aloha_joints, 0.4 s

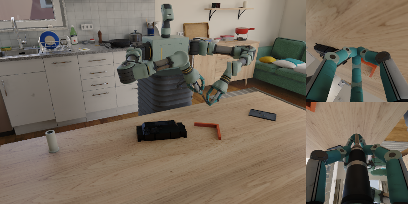R joints 84 33 -76 117 -109 80 88, 428 13 178, 0 57 -82, -89 38 26, 23, tips 0 -20 146, 19 10 145, -16 8 145. L joints 86 50 -98 118 -97 57 136, 430 95 81, 0 -58 -81, 1 81 -58, 0, tips 0 6 147, 4 -4 146, -4 -4 146. Torso joints 278. Base. Camera 1375 -708 625, -83 38 -41, 42 91 -1
[1.505, 0.869, -1.714, 2.057, -1.687, 0.993, 2.374, 0.00, 0.000, 0.006, 0.147, 0.004, -0.004, 0.146, -0.004, -0.004, 0.146, 1.461, 0.571, -1.318, 2.038, -1.899, 1.391, 1.531, 0.16, 0.000, -0.020, 0.146, 0.019, 0.010, 0.145, -0.016, 0.008, 0.145, 0.278, 0.000, 0.000, 0.000]

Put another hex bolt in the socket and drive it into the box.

[1.504, 0.870, -1.715, 2.056, -1.687, 0.993, 2.373, 0.09, 0.000, -0.011, 0.137, -0.014, 0.008, 0.132, 0.014, 0.008, 0.132, 1.500, 0.597, -1.295, 1.994, -1.836, 1.428, 1.455, 0.06, 0.002, 0.003, 0.133, -0.009, -0.012, 0.122, -0.001, -0.003, 0.136, 0.278, 0.000, 0.000, 0.000]
